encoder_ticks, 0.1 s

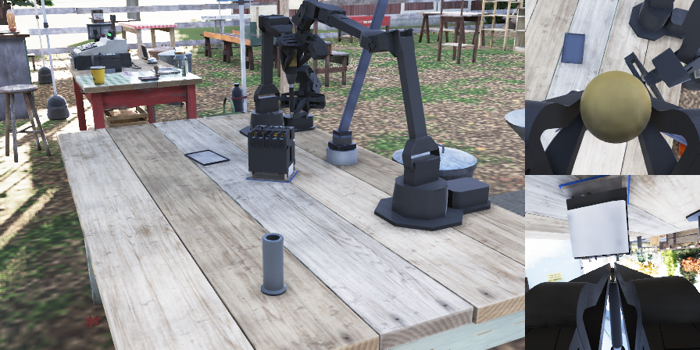R joints 100 3 130 -102 54 -46, 153 -46 159, 70 66 -28, -68 73 3, 4. L joints 79 16 58 0 77 0, 161 -46 305, 9 -47 -88, -98 -19 0, 35. Camera 897 1484 525, -36 -88 -31, -92 39 -2
3182,2087,3530,892,2668,1528,4,2945,2229,2706,2050,2929,2044,35

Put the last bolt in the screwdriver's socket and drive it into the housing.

3182,2087,3530,894,2668,1528,0,2945,2229,2709,2051,2926,2044,25
